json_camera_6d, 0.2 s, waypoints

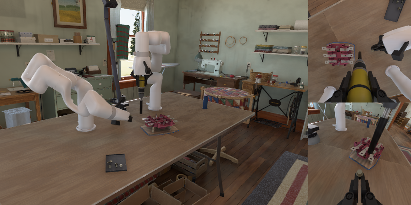R -151 95 1300, 52 26 81, 84 1 -55, 5. L -74 -119 1299, -3 96 29, -91 9 -40, 35. Camera 1345, 3 -96 -28
{"right": {"position": [-0.151, 0.095, 1.300], "rotation": [0.150, -0.966, 0.211, 0.838, 0.011, -0.546], "gripper": 0.005}, "left": {"position": [-0.074, -0.119, 1.299], "rotation": [0.409, 0.277, -0.870, -0.912, 0.091, -0.399], "gripper": 0.035}}

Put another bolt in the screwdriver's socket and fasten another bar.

{"right": {"position": [-0.114, 0.098, 1.320], "rotation": [0.068, -0.989, 0.129, 0.822, -0.018, -0.570], "gripper": 0.000}, "left": {"position": [-0.073, -0.120, 1.299], "rotation": [0.408, 0.278, -0.869, -0.912, 0.091, -0.399], "gripper": 0.020}}
